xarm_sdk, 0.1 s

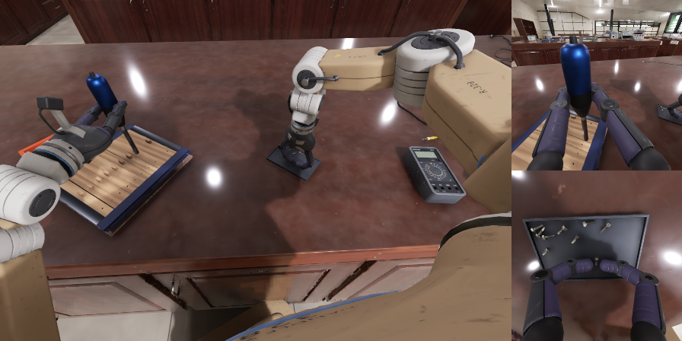R 456 -368 4, 1 0 -100, -94 -34 -1, 9, tips 0 -14 129, 0 12 130. L 580 19 265, 78 -62 -9, -62 -78 4, 23, tips 0 -6 151, 0 -45 156. Base. Head -28 50. Camera 96 -38 543, 56 -30 -77, -47 -88 0
right.set_servo_cartesian([456.4, -367.6, 3.9, -179.7, -0.3, -69.8])
right.set_gripper_position(60)
right.move_thumb(0.0, -13.5, 129.4)
right.move_index(0.0, 12.0, 129.9)
left.set_servo_cartesian([579.6, 19.3, 265.2, 154.6, -84.2, -12.9])
left.set_gripper_position(154)
left.move_thumb(0.0, -5.7, 151.2)
left.move_index(0.0, -45.1, 156.4)
base.move(0.0, 0.0, 0.0)
head.move(-28.0, 50.1)

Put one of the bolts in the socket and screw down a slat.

right.set_gripper_position(90)
right.move_thumb(0.0, -15.5, 130.4)
right.move_index(0.0, 14.7, 131.0)
left.set_servo_cartesian([579.6, 19.2, 265.8, 156.0, -84.2, -14.4])
left.set_gripper_position(54)
left.move_thumb(3.0, -59.5, 102.8)
left.move_index(-3.0, 26.9, 138.4)
